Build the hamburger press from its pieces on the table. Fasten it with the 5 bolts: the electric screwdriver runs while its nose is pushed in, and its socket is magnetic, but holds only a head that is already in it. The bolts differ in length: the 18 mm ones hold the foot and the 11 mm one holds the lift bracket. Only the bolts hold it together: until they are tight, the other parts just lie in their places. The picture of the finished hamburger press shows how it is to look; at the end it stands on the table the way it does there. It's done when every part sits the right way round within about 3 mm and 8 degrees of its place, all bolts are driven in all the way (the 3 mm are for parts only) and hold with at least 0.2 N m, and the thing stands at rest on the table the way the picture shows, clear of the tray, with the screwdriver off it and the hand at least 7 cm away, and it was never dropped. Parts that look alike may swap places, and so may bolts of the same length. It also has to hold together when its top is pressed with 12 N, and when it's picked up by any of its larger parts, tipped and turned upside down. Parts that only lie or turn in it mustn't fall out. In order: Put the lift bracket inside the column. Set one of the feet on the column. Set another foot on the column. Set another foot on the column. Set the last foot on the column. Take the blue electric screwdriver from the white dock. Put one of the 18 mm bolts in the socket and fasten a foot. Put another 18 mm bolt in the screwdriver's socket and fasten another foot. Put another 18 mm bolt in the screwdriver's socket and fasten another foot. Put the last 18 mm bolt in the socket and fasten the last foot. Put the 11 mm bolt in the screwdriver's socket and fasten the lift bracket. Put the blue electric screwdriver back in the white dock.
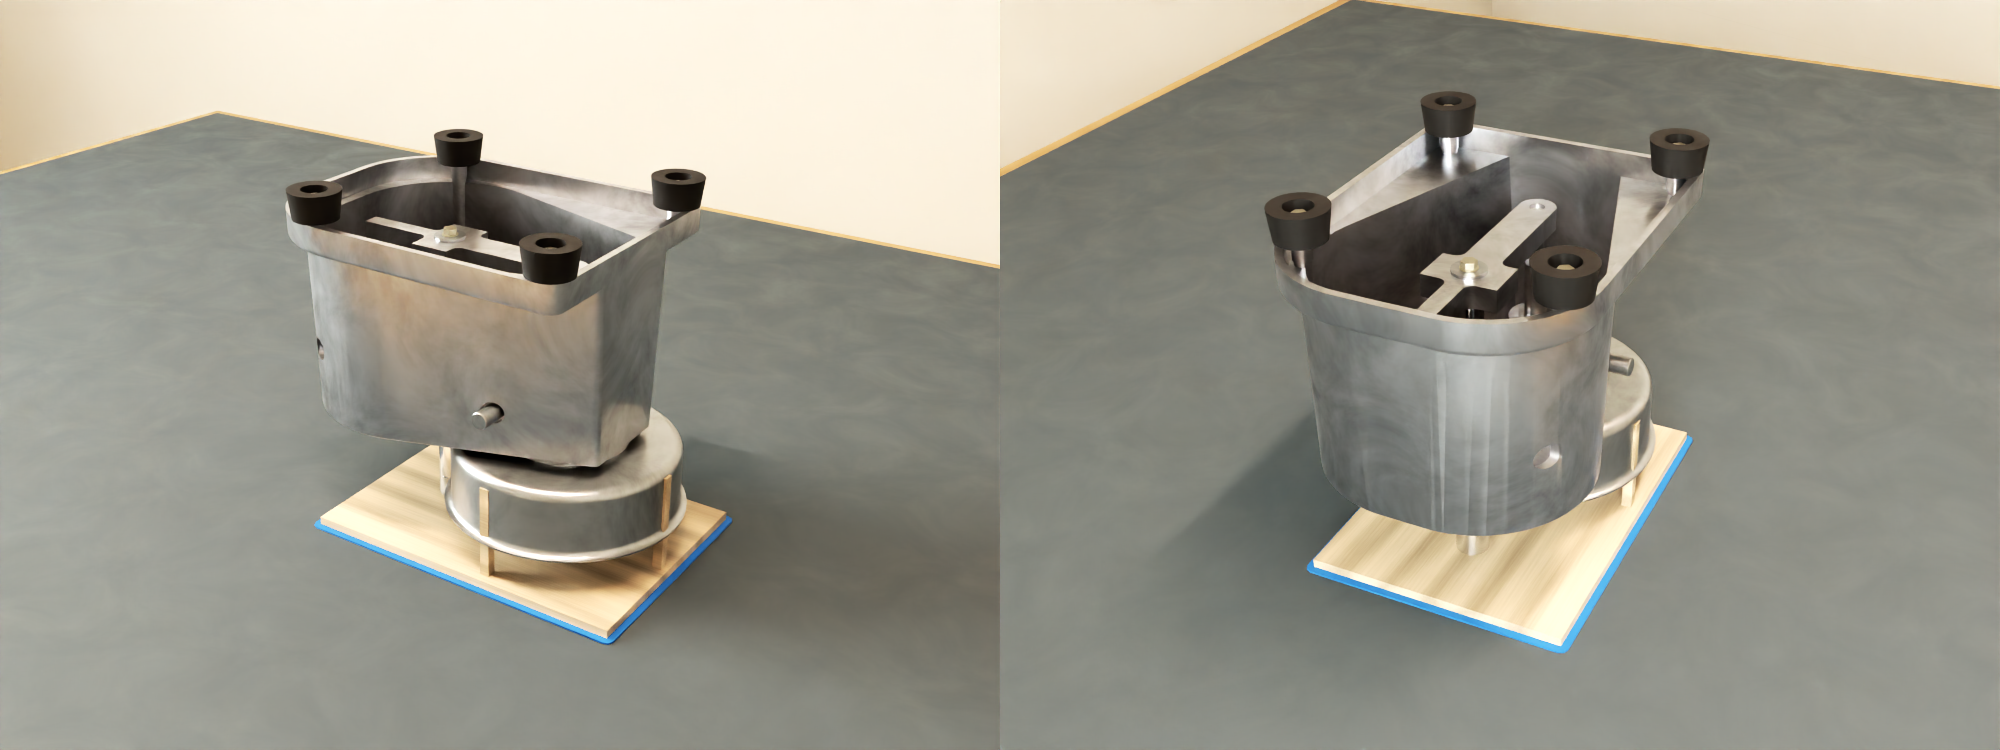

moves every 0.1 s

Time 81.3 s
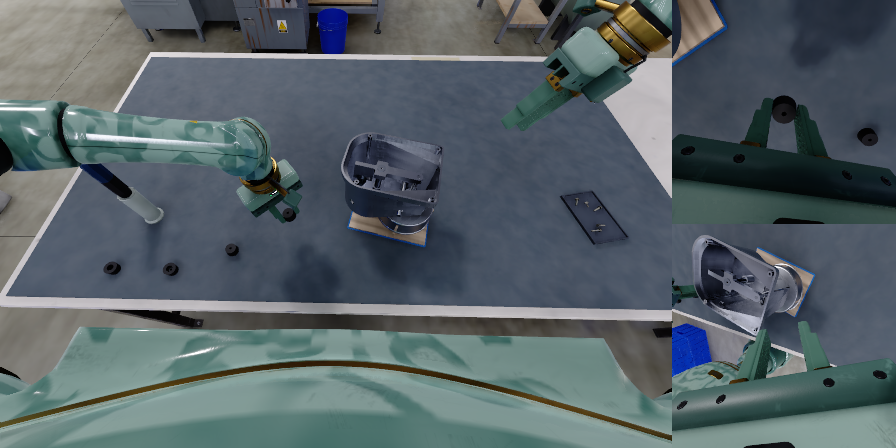C562 R574576340456590501583540538034e628550278 L477627328522598500419518444027e401549304 E501562

R473491505515478528500 L526463507501507479500
R475490504518480528500 L528463507502507478500
R475489503520482529500e491533494 L529464507503506477500
R475489502521484529500 L529466506503506476500
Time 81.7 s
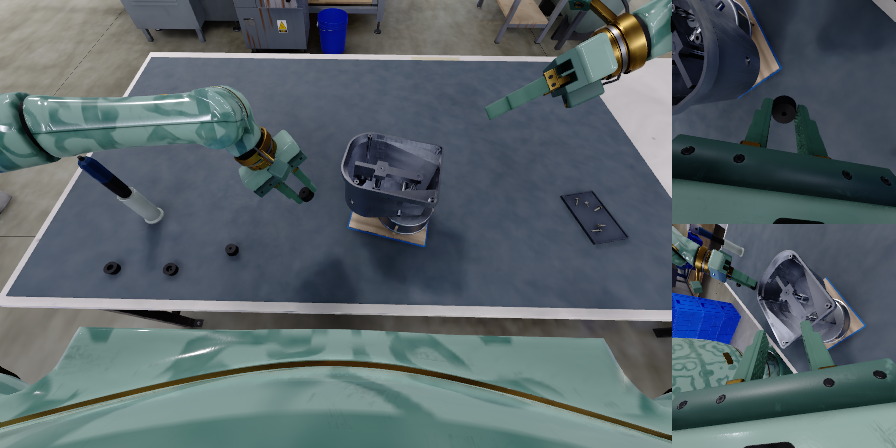C562 R563572343422563502545554571039e625562277 L489611331552586499424545453027e396550301 E501562

R475490502523487529500 L529467507504506476500
R475490502524490528505 L529466508505506476500
R474490501524492527500 L529466508505505476500
R473491501523494526500 L529466507506504476500
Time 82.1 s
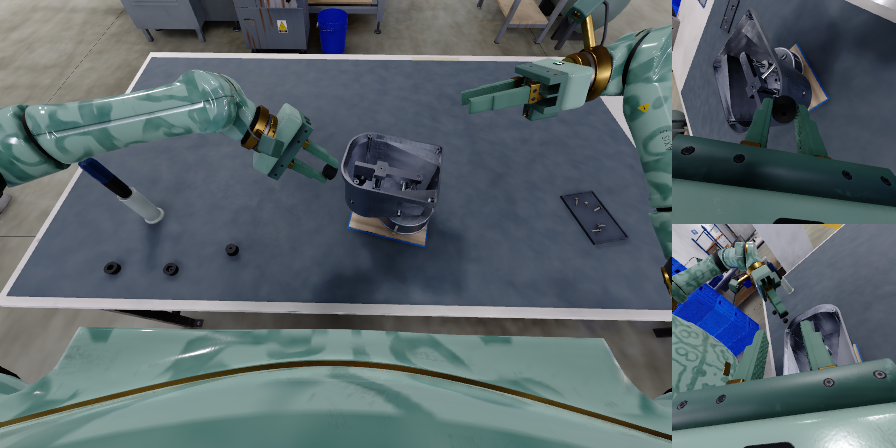C562 R553568343404529502514540590039e616578275 L500598334575566498439569462027e396556299 E501562

R474494501519497521500 L529466508506504476500
R476495501513499514505 L530466508506504476500
R481497501507500508500 L531466509506502477500
R486499500 L531467509506501479500
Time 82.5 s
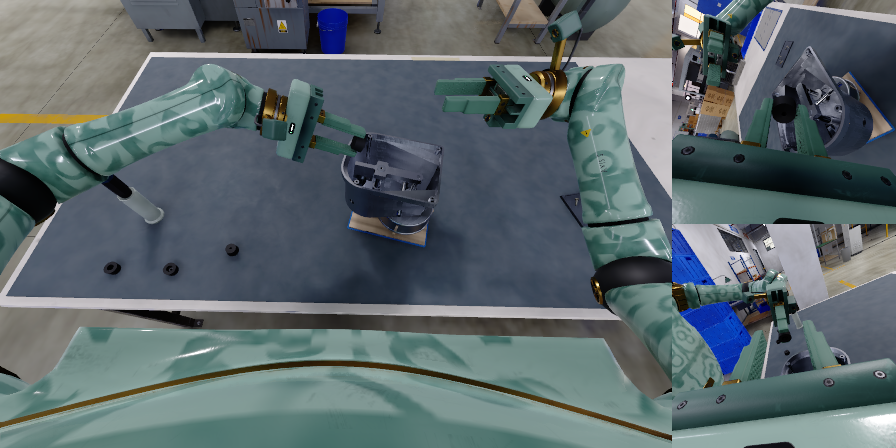C562 R541566344400500502502518598044e605589276 L515581338594533498468591473027e403567299 E501562

R492500499 L532468509506501480500
R497499499 L532470508505501482500
R500499499500500500503 L529475507504500486500
L524482507503499489500
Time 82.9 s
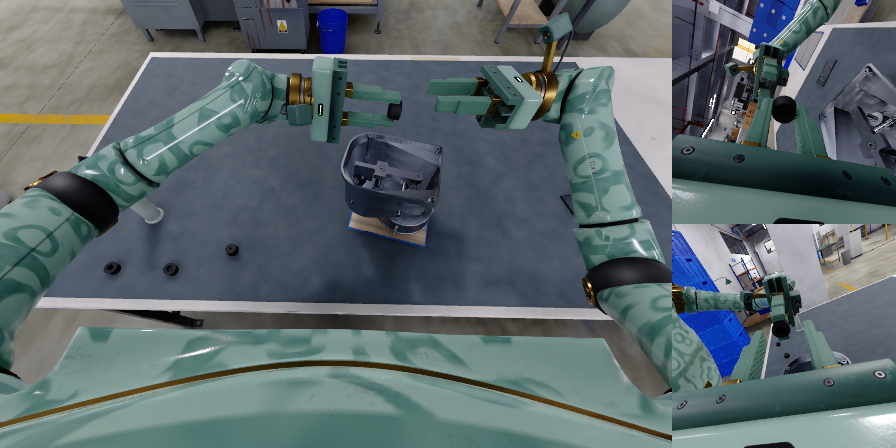C562 R539566344400500502502518598047e604590276 L528569342600508498492598481027e416576301 E501562

R500500499500500500495 L517488506502500493500
L511493503501500496500
L506496501
hold
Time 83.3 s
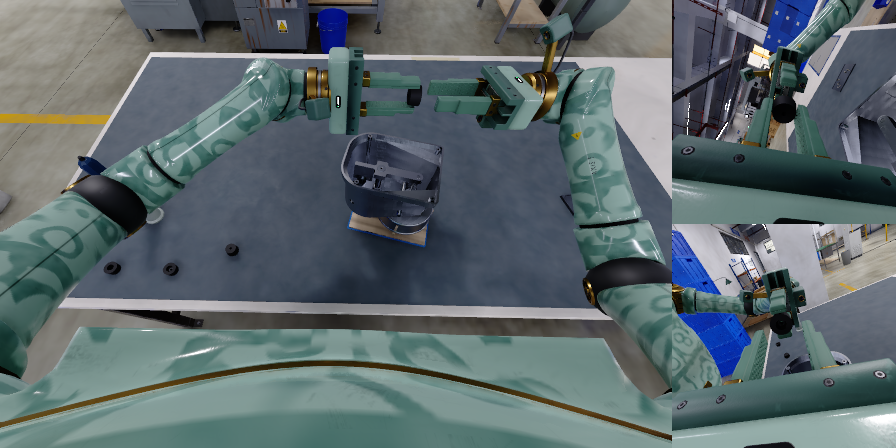C562 R539566344400500502502518598042e604590276 L533565344600500498499598483027e422579301 E501562

hold
hold
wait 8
R499499500501500500497
R495498499
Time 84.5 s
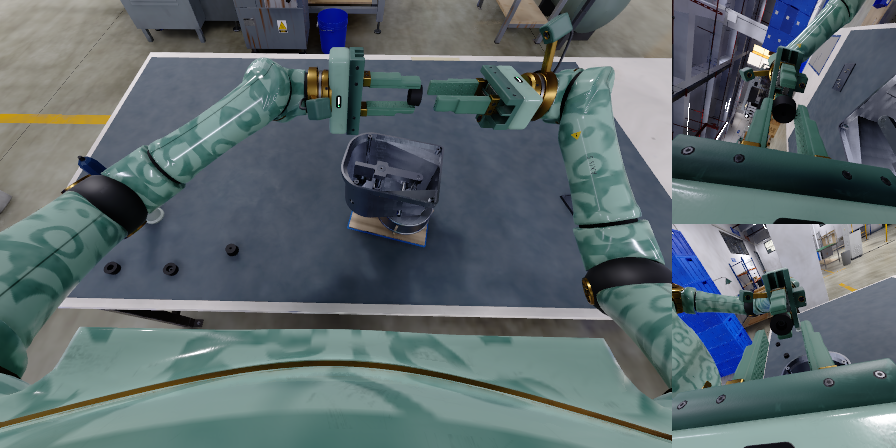C562 R539566344400500502502517598040e604590276 L533565344600501498499598483027e422579301 E501562

R491498498500500500500
R487498498
R484498498
R485499499
